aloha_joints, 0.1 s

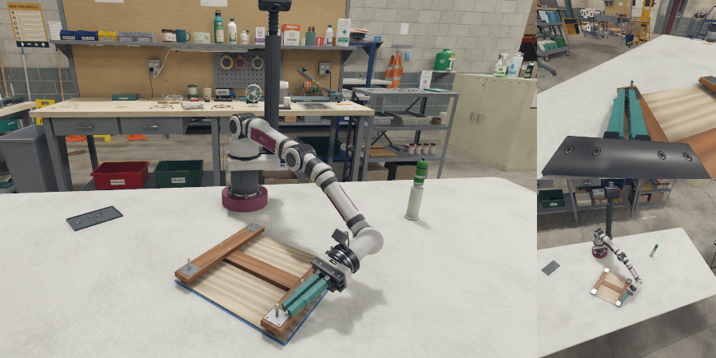R joints -28 91 33 131 -94 152, 601 53 812, 48 -83 -29, -87 -49 -2, 6. Camera 1093 -66 1278, -92 13 -36, 13 99 2
[-0.483, 1.593, 0.568, 2.292, -1.649, 2.648, 0.08]

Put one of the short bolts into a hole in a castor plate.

[-0.483, 1.593, 0.572, 2.290, -1.642, 2.649, 0.00]
